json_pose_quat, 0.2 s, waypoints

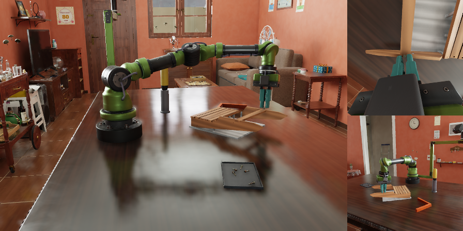R 577 26 87, -10 -19 -98, -82 58 -3, 10. Camera 73 -1130 382, 11 96 -27, 99 -12 -2
{"arm": {"position": [0.577, 0.026, 0.087], "rotation": [0.086, 0.456, -0.883, 0.062], "gripper": 0.010}}

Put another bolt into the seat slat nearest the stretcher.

{"arm": {"position": [0.578, 0.027, 0.101], "rotation": [0.086, 0.457, -0.883, 0.062], "gripper": 0.021}}
